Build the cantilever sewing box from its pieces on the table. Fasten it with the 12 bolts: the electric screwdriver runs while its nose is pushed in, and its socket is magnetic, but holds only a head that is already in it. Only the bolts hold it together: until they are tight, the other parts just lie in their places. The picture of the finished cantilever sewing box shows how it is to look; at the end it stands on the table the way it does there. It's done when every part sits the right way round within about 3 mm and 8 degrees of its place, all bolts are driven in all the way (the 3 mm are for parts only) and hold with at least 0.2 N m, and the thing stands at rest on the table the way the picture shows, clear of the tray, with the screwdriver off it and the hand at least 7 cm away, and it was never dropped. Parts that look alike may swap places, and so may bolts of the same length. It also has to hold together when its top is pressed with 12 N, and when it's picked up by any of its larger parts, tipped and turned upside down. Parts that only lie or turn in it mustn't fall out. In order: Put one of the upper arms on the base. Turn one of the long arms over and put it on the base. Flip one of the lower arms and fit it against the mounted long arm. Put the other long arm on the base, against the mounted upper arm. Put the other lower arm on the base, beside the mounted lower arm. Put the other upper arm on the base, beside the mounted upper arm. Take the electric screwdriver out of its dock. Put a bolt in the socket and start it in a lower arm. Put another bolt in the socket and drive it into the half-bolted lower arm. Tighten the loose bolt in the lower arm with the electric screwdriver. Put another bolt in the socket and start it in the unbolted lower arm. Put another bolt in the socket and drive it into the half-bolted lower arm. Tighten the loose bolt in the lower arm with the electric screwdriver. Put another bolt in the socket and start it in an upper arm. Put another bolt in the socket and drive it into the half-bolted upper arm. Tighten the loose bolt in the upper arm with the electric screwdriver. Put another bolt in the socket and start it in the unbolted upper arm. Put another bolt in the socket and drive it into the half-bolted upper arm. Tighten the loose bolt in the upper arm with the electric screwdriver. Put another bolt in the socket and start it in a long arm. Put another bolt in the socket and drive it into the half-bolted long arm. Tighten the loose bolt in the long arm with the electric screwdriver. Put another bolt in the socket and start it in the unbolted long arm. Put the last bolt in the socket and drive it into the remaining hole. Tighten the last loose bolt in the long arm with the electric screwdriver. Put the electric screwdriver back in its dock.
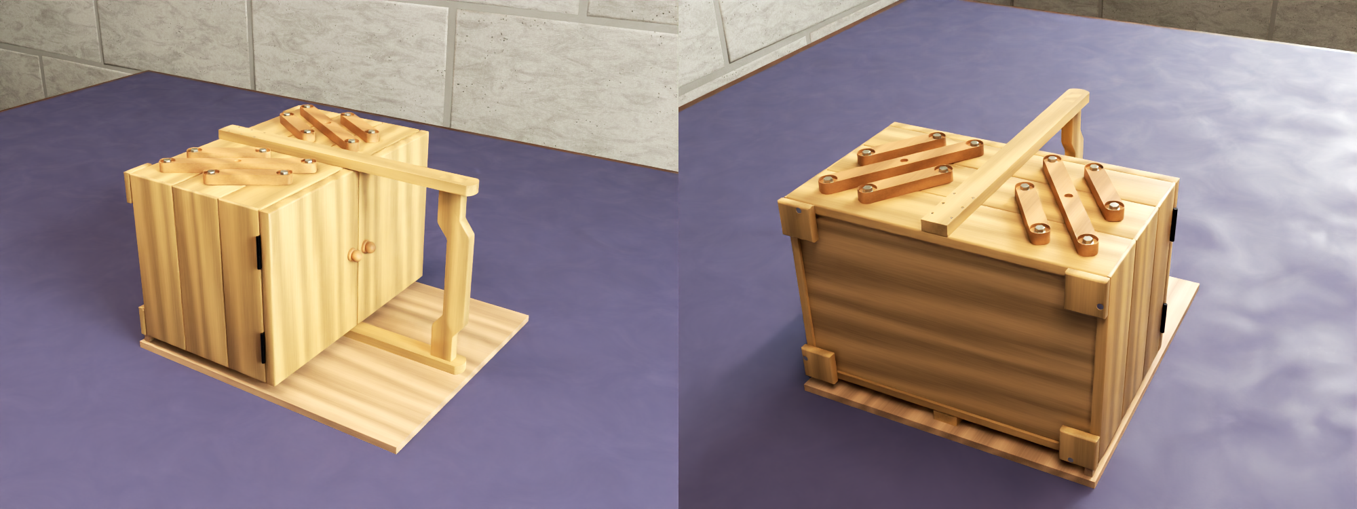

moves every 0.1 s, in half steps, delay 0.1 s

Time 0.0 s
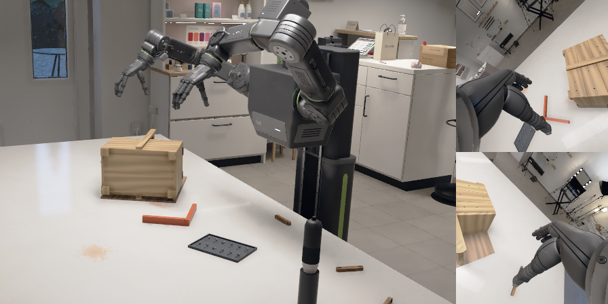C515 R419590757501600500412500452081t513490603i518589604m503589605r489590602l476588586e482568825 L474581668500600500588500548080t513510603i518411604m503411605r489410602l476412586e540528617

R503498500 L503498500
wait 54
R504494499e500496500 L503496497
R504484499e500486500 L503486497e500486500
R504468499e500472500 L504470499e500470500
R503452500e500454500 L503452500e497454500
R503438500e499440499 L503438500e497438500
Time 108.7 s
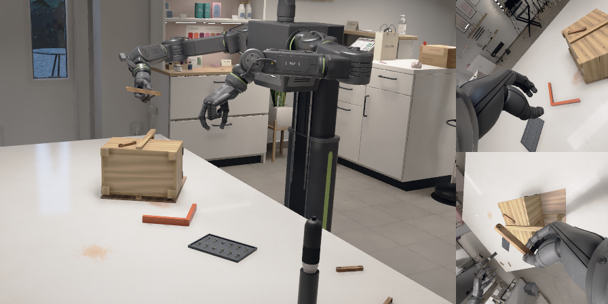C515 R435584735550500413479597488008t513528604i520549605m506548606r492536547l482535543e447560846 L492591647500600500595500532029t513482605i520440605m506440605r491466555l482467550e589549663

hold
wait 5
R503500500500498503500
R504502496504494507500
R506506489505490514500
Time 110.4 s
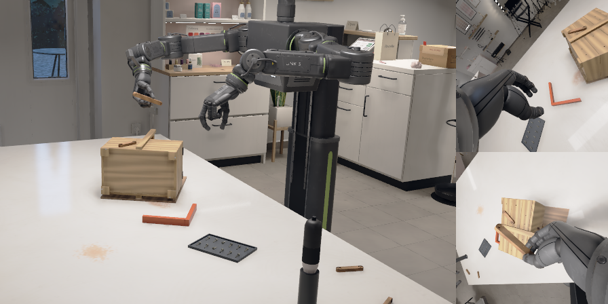C515 R439590725564533430448585492008t513528604i520549605m506548606r492536547l482535543e444555831 L492591647500600499595500532029t513482605i520440605m506440605r491466555l482467550e590549664

R514512468515476539500e497470442
R514512468515476539500
R514512468516476540500
R515514469517476539500
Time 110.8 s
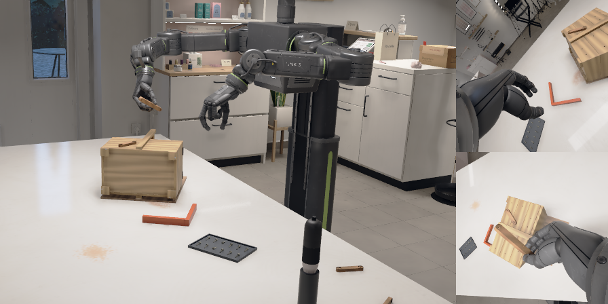C515 R441593720564552443432572490008t513528604i520549605m506548606r492536547l482535543e444550823 L492591647500600499595500532029t513482605i520440605m506440605r491466555l482467550e590550664

R516514468516474537500
R516514468515474539500
R516514468515474539500
R516514468515476539500
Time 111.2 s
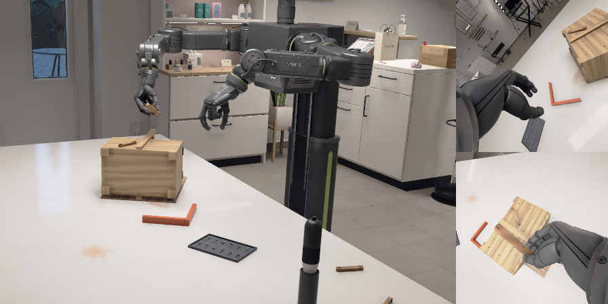C515 R443597715558570458419557484008t513528604i520549605m506548606r492536547l482535543e445547813 L492591647500600499595500532029t513482605i520440605m506440605r491466555l482467550e590550664

R516514468515476539500
R516516468515476539500
R516516468515474539500
R516516468515474539500t501512496
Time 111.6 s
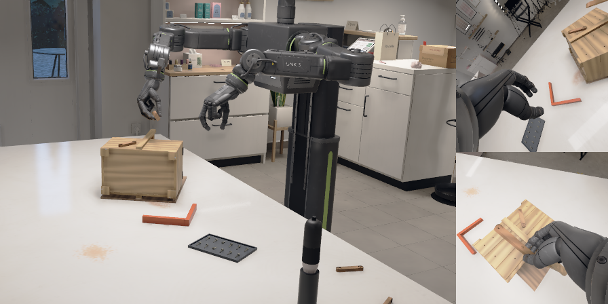C515 R445600710546584472412541477008t512528604i520549605m506548606r492536547l482535543e448544804 L493591647500600499595500532029t513482605i520440605m506440605r491466555l482467550e590550664

R519516468515474539500
R519516468515476539500
R519516468515476539500e531484440
R519516468515476539500
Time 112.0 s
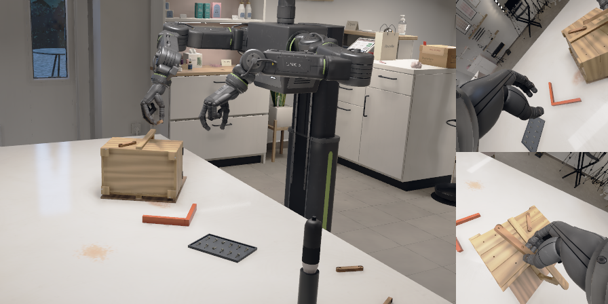C515 R447603704530594485409524466008t513528604i520549605m506548606r492536547l482535543e453542794 L492591647500600499595500532029t513482605i520440605m506440605r491466555l482467550e589549664

R518516469515474539500i499494497
R519518471513476537500e532510450
R516518474512478536500m499494498e528522457 Le496502498
R515520478511482529500i499494498
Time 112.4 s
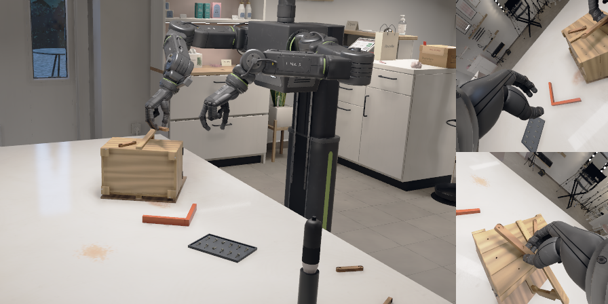C515 R449607699511599496411508455008t512528604i520549605m506548606r492536547l482535543e458542786 L493592647500600499595500532029t513482605i520440605m506440605r491466555l482467550e589549664

R512520483508486523500e519530474
R509520492
R506516497501494507500
R503510500e503520497
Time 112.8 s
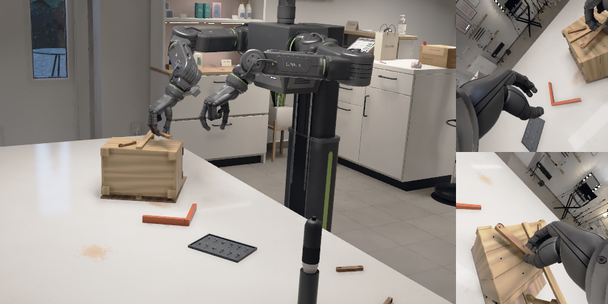C515 R450610697501600500414501449008t512528604i520549605m505549606r492536547l482535543e460546783 L492591647500600499595500532029t513482605i520440605m506440605r491466555l482467550e589550663

hold
hold
hold
hold
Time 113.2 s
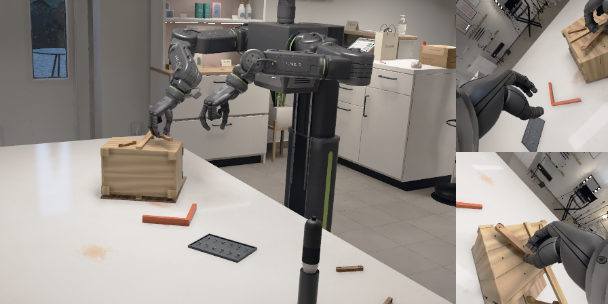C515 R450611697501600500414500449008t512528604i520549605m505549606r492536547l482535543e460548783 L493592647500600499595500532029t513482605i520440605m506440605r491466555l482467550e589549663

Rm500493497
hold
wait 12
Rt502512496
Ri499495498
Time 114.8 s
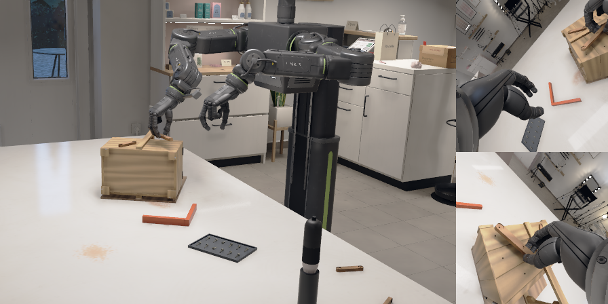C515 R450611697501600500414500449008t513528604i520549605m506548606r492536547l482535543e460548783 L492591647500600499595500532029t513482605i520440605m506440605r491466555l482467550e589549663

hold
Rt501512496
hold
hold
Rm499493496
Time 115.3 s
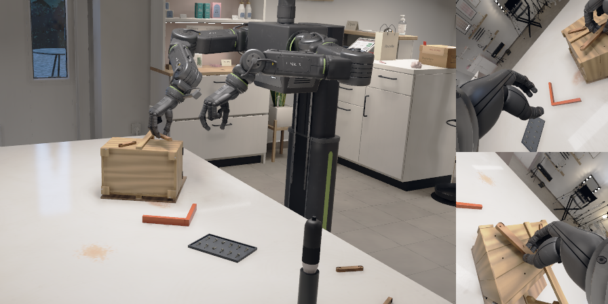C515 R450611697501600500414500449008t513528604i520549605m506548606r492536547l482535543e460548783 L492591647500600499595500532029t513482605i520440605m506440605r491466555l482467550e589549663

hold
hold
Rm499494497
hold
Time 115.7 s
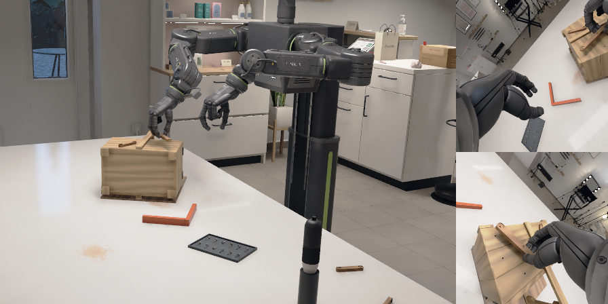C515 R450611697501600500414500449008t513528604i520549605m505548605r492536547l482535543e460548783 L492591647500600499595500532029t513482605i520440605m506440605r491466555l482467550e589549663

hold
Rt500512496
hold
R501500504501500501500
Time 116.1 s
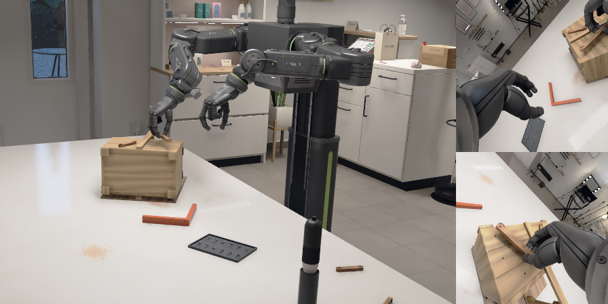C515 R450611697501600500414500449008t513528604i519549605m505548605r492536547l482535543e460548783 L492591647500600499595500532029t513482605i520440605m506440605r491466555l482467550e589549663

Re503512497
R501504504503500503500
R498506504506500503500e506522495
R500508506507500504500
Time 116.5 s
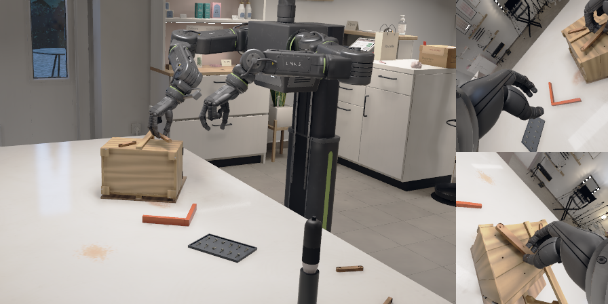C515 R450612697499600501414500449008t513528604i519549605m505548605r492536547l482535543e460549783 L493592647500600499595500532029t513482605i520440605m506440605r491466555l482467550e589549664

R500508506507498504500e507524493
R501510504
R501514504e507528496
R501516504501500501500 Le496502498
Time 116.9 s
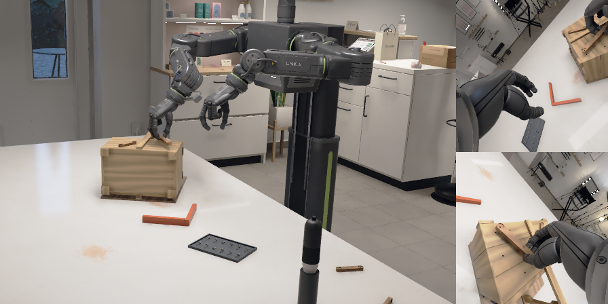C515 R450614698498600505415500448008t513528604i519549605m505548605r492536547l482535543e461553782 L493591647500600499595500532029t513482605i520440605m506440605r491466555l482467550e589548664

R501512504
hold
hold
hold
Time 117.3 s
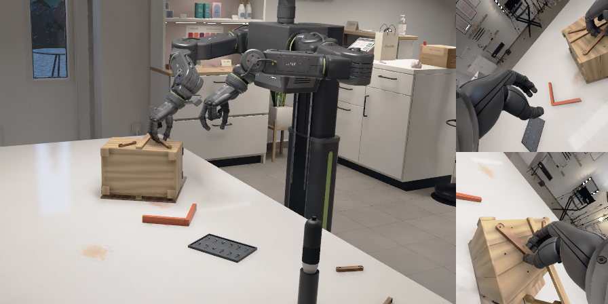C515 R450615698497600505415500448008t513528604i519549605m505548605r492536547l482535543e461555782 L492592647500600500595500532029t513482605i520440605m506440605r491466555l482467550e589549663

R500498503t500512496
hold
hold
hold
R501500501
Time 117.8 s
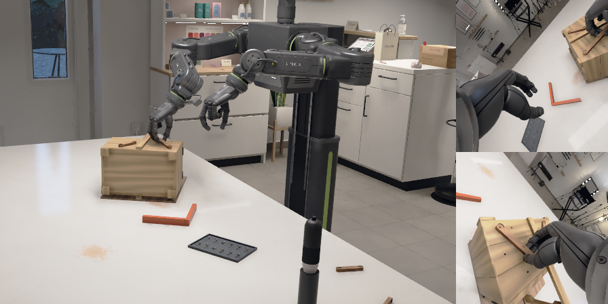C515 R450615698497600505415500448008t512528604i519549605m505548605r492536547l482535543e461555782 L492591647500600499595500532029t513482605i520440605m506440605r491466555l482467550e589549663

R501502501
hold
R501502504
R501502504
R500502503
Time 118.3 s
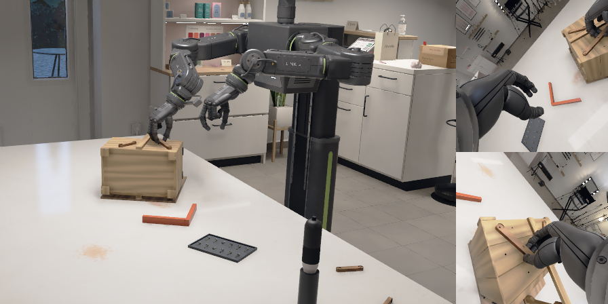C515 R450616697497600505415500448008t512528604i519549605m505548605r492536547l482535543e461556782 L492591647500600499595500532029t513482605i520440605m506440605r491466555l482467550e589549663

R500502503
hold
R500498503
hold
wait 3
